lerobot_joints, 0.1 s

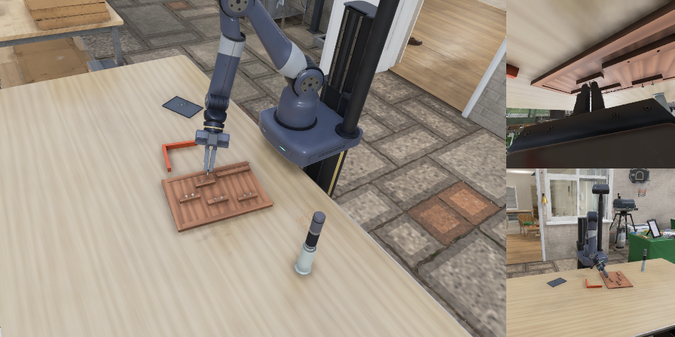R joints 17 49 119 97 38 7, 436 27 813, 41 51 -76, -86 49 -13, 6. Torso joints 500. Base. Camera 844 817 1641, -44 -59 -68, -84 54 8
{"j1.pos": 16.9, "j2.pos": 49.0, "j3.pos": 118.7, "j4.pos": 96.8, "j5.pos": 37.9, "j6.pos": 7.3, "grip.pos": 5, "t1.pos": 500.0, "forward.pos": 0.0, "left.pos": 0.0, "turn_left.pos": 0.0}

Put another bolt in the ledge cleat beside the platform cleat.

{"j1.pos": 16.4, "j2.pos": 49.3, "j3.pos": 118.3, "j4.pos": 96.6, "j5.pos": 38.1, "j6.pos": 8.9, "grip.pos": 0, "t1.pos": 500.0, "forward.pos": 0.1, "left.pos": -0.1, "turn_left.pos": 0.0}
